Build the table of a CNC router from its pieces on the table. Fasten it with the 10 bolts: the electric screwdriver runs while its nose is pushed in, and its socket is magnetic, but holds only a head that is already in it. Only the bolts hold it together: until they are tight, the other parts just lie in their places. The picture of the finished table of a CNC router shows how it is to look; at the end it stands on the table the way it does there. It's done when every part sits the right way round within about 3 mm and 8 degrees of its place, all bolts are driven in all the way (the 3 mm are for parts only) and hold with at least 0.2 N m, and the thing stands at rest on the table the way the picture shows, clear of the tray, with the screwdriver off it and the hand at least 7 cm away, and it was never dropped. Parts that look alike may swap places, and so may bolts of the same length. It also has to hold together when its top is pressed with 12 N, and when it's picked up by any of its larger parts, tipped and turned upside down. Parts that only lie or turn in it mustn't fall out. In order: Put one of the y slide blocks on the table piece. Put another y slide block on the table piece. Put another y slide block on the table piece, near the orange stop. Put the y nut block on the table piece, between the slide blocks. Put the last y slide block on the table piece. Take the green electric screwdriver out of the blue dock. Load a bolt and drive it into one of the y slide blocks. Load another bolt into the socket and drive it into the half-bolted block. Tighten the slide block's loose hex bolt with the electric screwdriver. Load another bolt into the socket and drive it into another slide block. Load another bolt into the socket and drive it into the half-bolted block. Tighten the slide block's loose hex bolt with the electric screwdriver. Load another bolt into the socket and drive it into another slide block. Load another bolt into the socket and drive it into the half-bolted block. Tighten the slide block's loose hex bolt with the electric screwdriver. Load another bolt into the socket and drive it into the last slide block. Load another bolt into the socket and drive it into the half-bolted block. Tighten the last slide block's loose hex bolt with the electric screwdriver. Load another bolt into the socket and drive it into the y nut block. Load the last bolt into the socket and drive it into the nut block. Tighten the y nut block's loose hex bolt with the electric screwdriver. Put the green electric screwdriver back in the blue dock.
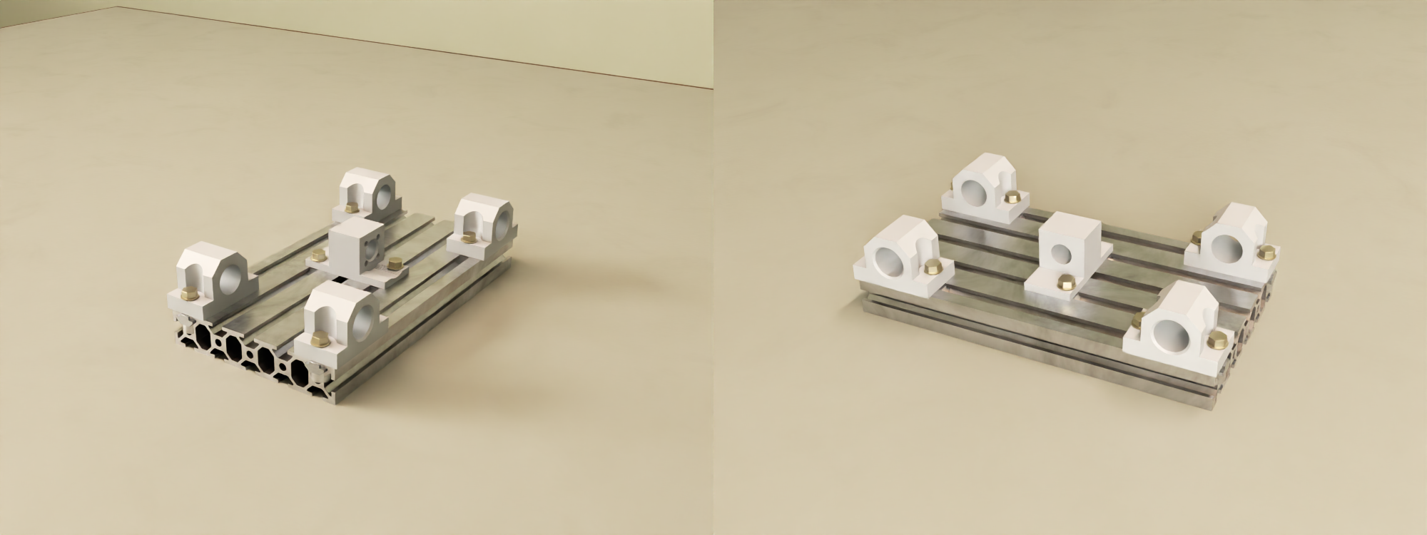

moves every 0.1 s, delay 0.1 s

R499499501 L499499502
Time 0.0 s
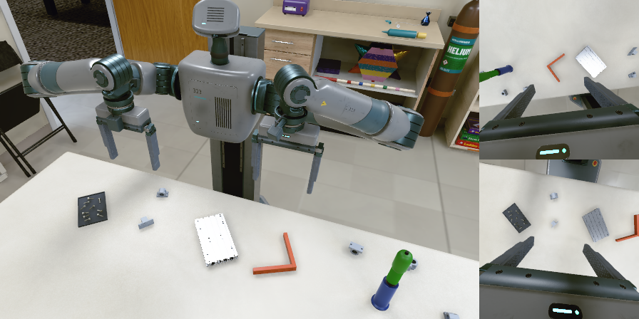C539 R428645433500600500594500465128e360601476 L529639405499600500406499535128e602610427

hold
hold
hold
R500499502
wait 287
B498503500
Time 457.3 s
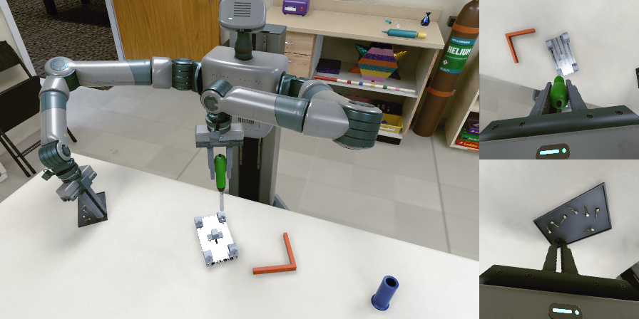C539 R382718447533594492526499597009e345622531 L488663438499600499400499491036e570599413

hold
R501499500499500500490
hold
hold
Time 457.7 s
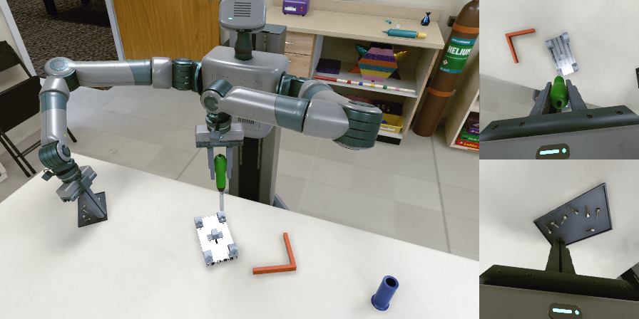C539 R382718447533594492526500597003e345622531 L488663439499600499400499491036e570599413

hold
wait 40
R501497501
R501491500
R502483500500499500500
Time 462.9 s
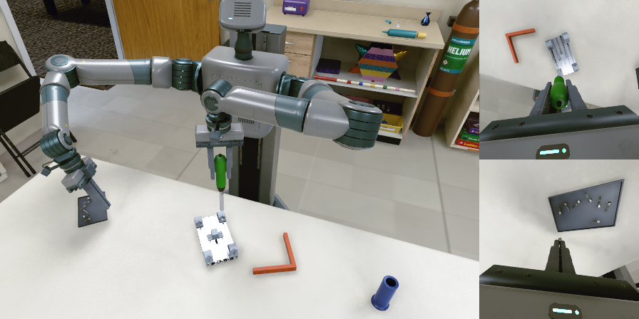C539 R391707446540591488492517598003e344623535 L488663438499600499400499491036e570599413

R531498500480470497500
R530498500479470498500
R531497500479470498500
R531497500478470499500
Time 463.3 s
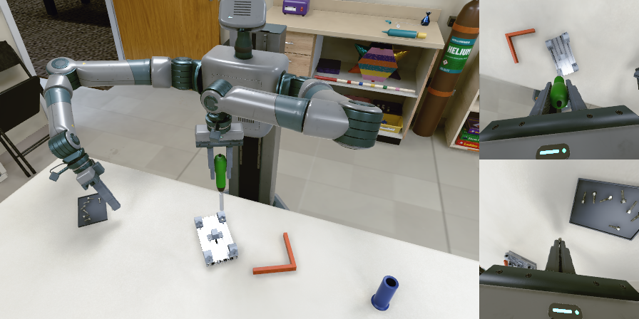C539 R402707446548586482458540581003e343626536 L488663439499600499400499491036e570599413

R531496500477471499500
R530496500477471500500
R530496500476472500500
R530496500476472500500
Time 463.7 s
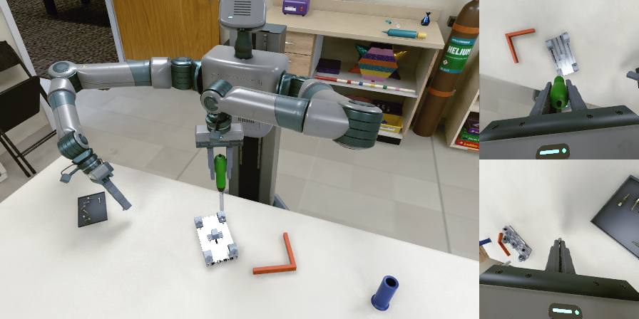C539 R411706446555581478436557551003e343630538 L488663439499600499400499491036e570599413

R530497500475473500500
R530497499475474501500
R530497500474474501500e500512499
R530496499473474502500
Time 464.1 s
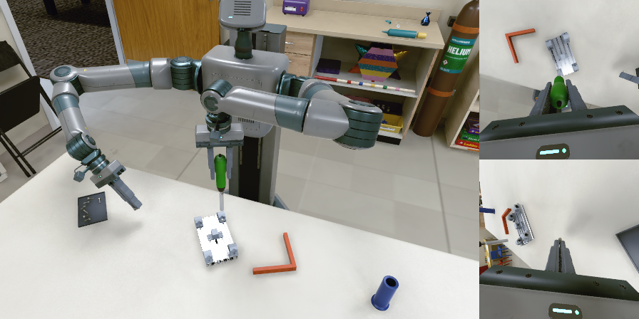C539 R420705446561575474426566513003e343634538 L488663438499600499400499491036e570599413

R530497500473475502500
R530497499472476502500
R530497499472476503500
R530497500471477503500 L499498501
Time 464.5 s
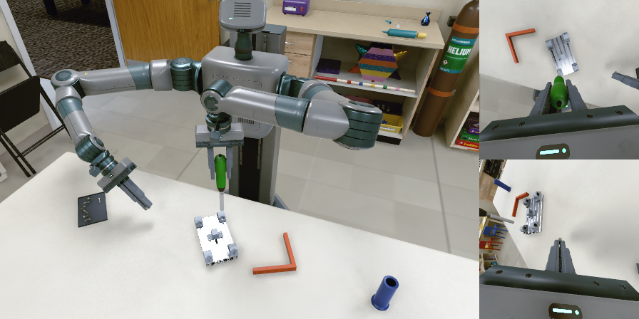C539 R430705445567568470426562473003e343639537 L488663439500600499400499491036e570599414

R530497499471477503500 L494497501
R530497500471478503500 L486494503e484494499
R530496499470479504500 L473490506
R529496500470480504500 L461487509
